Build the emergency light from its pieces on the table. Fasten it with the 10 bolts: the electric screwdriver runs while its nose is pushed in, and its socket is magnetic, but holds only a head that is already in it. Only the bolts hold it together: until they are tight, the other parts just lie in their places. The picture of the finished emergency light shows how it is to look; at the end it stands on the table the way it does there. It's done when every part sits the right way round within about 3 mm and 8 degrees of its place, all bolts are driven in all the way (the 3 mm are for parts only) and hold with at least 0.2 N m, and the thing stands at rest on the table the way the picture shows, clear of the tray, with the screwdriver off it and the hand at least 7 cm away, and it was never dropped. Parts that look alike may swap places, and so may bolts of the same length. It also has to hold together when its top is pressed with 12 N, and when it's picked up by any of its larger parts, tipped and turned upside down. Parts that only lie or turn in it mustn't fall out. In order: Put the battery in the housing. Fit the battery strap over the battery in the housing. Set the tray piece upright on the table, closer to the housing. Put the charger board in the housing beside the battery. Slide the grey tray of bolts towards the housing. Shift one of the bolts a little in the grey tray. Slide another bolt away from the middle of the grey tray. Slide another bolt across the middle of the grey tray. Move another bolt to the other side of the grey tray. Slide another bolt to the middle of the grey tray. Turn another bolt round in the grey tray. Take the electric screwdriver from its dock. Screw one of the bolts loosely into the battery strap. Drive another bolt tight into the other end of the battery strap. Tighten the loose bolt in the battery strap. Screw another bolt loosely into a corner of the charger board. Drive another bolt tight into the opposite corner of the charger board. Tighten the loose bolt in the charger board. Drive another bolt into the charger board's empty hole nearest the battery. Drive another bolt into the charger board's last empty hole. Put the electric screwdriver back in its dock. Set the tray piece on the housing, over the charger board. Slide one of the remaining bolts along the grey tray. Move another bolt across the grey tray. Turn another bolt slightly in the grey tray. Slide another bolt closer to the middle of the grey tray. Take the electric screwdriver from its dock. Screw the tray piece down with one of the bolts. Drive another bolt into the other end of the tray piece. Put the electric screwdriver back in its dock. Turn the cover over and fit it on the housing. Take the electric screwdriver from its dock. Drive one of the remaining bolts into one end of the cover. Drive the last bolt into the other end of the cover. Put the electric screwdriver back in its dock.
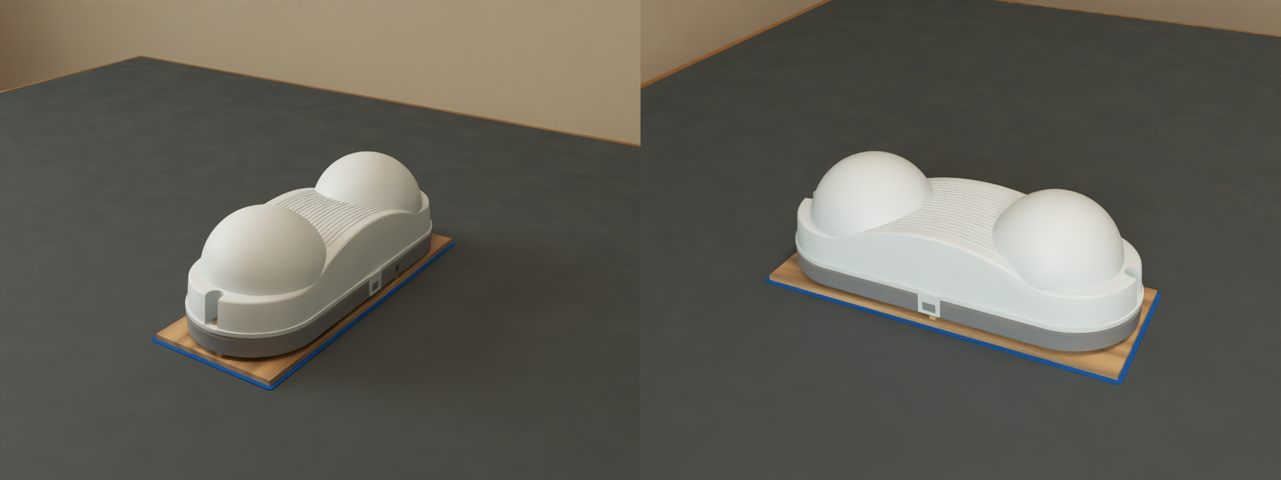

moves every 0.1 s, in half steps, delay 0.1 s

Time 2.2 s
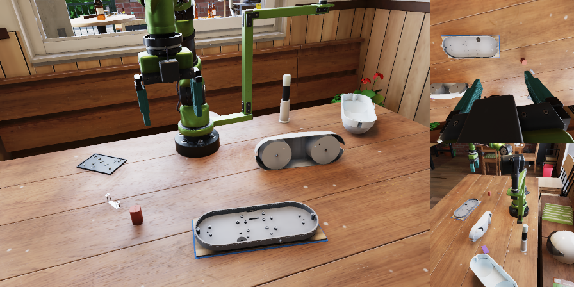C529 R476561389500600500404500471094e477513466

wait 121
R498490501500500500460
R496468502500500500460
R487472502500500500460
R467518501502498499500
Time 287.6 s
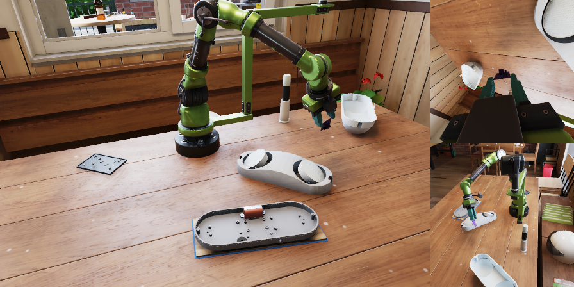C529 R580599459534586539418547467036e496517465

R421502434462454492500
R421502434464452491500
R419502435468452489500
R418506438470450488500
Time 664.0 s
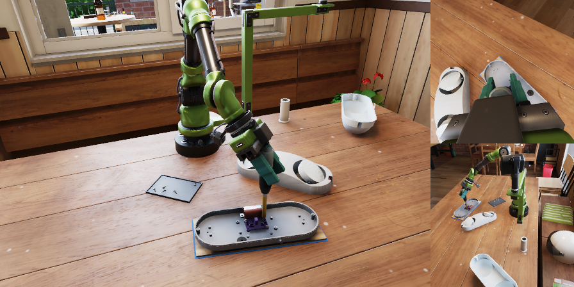C529 R531600388554579472454500411035e485513469

R500508500
hold
hold
R500508500
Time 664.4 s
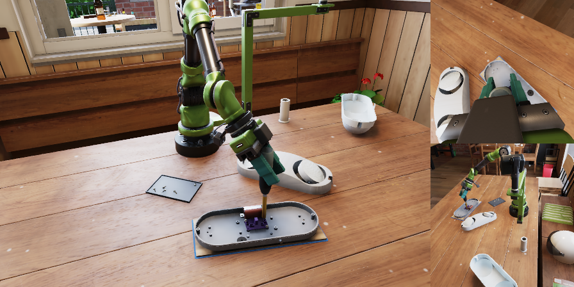C529 R531600388554579472454500411035e485513468

hold
hold
hold
R500508500
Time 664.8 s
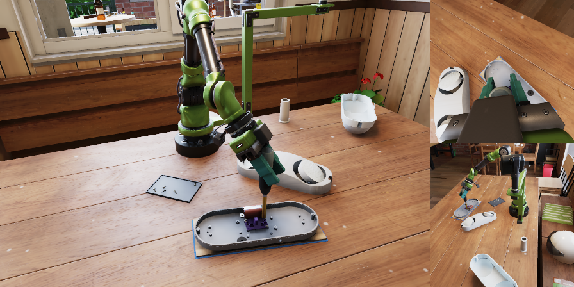C529 R531600388554579472454500411035e485513468

hold
hold
hold
R498508501
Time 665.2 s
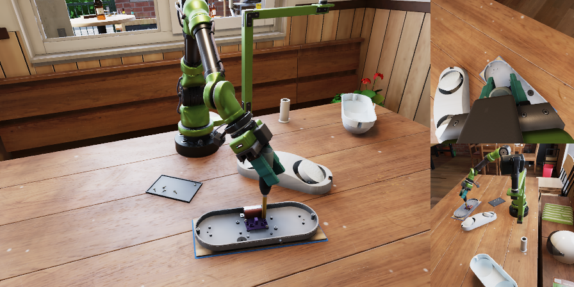C529 R531601388554579472454500411035e485513468

hold
R500508500
hold
R500508500
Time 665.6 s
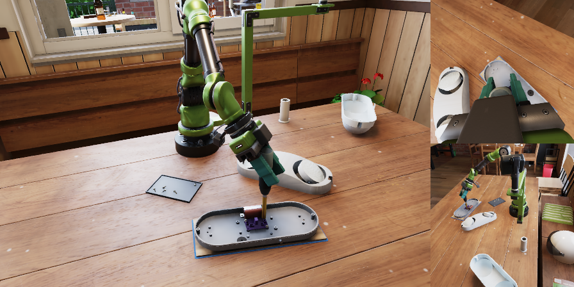C529 R531601389555579472454500411035e485513468

hold
hold
hold
hold
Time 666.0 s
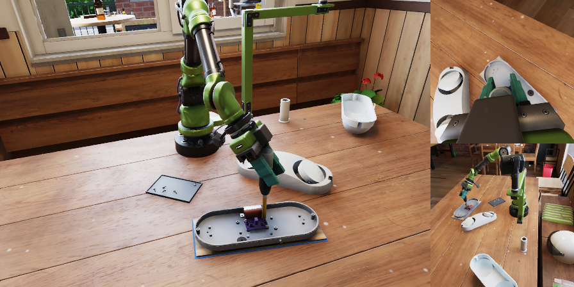C529 R531601388555579472454500411035e485513468

hold
hold
hold
R500506500
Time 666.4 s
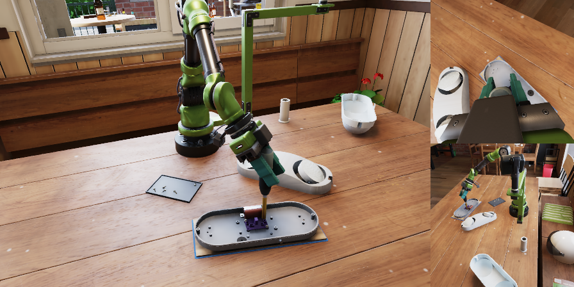C529 R531601389555579472454500411035e485513468

hold
hold
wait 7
R500504500
R500502500
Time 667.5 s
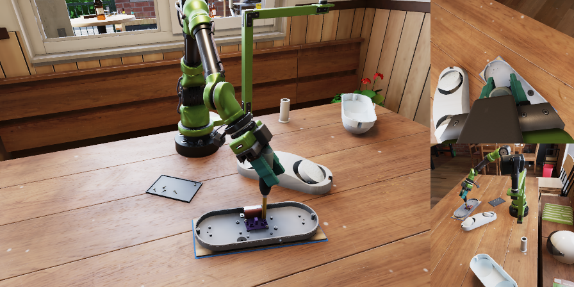C529 R531601389554579472454500411035e485513468

R500500500
R500498500
R500498500
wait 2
R500502500
R500506500
R500508500e508502498
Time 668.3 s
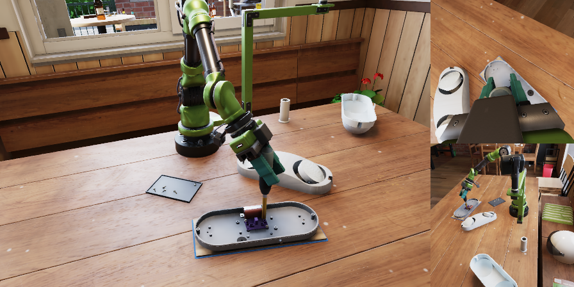C529 R531600389554579472454500411035e485513468

R500510500
hold
R498506501
hold
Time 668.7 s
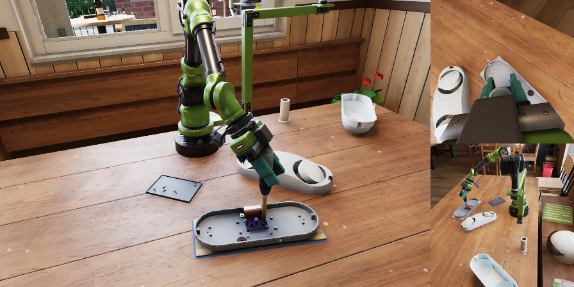C529 R531601389555579472455500411035e486513468

hold
hold
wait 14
R500502500500498500500
R499496503500494500500
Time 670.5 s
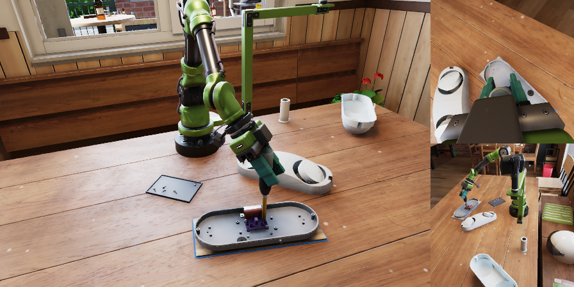C529 R531601389555579472454500411035e486513469

R499492503500492500500
R501488502
R500488500
hold
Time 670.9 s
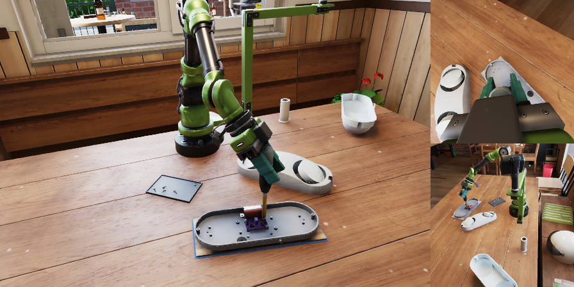C529 R531599389556579474458500409035e485513469

hold
R500498500
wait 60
R497492499502502499500
R492472497504506500500
R484458495511512499500
